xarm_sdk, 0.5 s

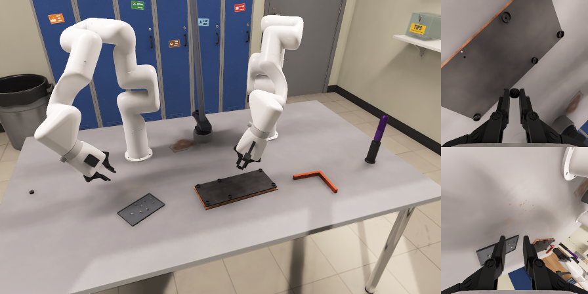R 307 -462 104, -9 57 -82, -55 65 52, 28. L 385 59 98, -12 -34 -93, -55 -76 35, 16. Camera 1318 -363 816, -80 28 -54, 32 95 2
right.set_servo_cartesian([306.9, -462.4, 103.7, 147.7, 14.7, -148.9])
right.set_gripper_position(270)
left.set_servo_cartesian([385.5, 59.1, 98.2, 159.6, -5.2, -33.7])
left.set_gripper_position(149)

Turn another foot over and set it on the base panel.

right.set_servo_cartesian([272.4, -581.3, 86.0, 161.7, 4.0, -145.0])
left.set_servo_cartesian([371.9, 65.3, 78.0, 175.4, 8.4, -35.2])
left.set_gripper_position(93)
